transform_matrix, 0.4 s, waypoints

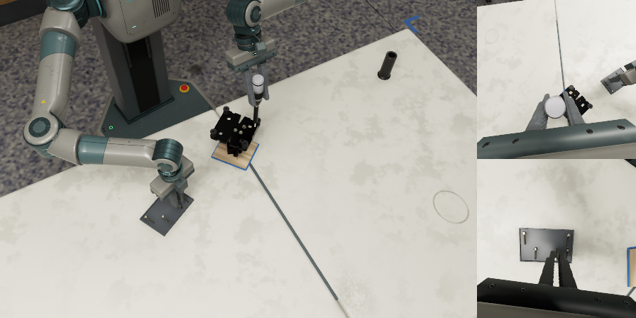R 676 -263 798, 0 0 -100, -23 97 0, 10. L 655 48 1043, 34 -3 -94, -9 -100 0, 33. Base. Camera 1322 -527 2128, -42 32 -85, 59 81 1
right matrix: -0.973 -0.230 -0.004 0.676 -0.230 0.973 0.000 -0.263 0.004 0.001 -1.000 0.798; gripper: 0.010
left matrix: 0.936 -0.087 0.342 0.655 -0.083 -0.996 -0.028 0.048 0.343 -0.002 -0.939 1.043; gripper: 0.033
base: 0.000 0.000 0.000

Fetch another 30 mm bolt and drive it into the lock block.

right matrix: -0.973 -0.230 -0.005 0.675 -0.230 0.973 0.000 -0.263 0.004 0.002 -1.000 0.798
left matrix: 0.935 -0.088 0.343 0.655 -0.083 -0.996 -0.028 0.048 0.345 -0.003 -0.939 1.032; gripper: 0.018
